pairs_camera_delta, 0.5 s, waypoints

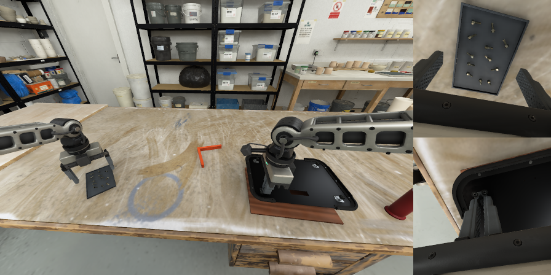R 191 160 448, 1 83 56, 12 -56 82, 8. L -449 142 569, 0 83 56, 80 -33 49, 110. Base. Head 14 34. Camera 482, 0 -83 -56

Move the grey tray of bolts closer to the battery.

R: position x=+0 y=+1 z=+1 rotation rx=-0.1 ry=-0.1 rz=+0.0 grip=+12 | L: position x=+2 y=+7 z=+7 | base forward=+0 left=+0 turn_left=+0.0
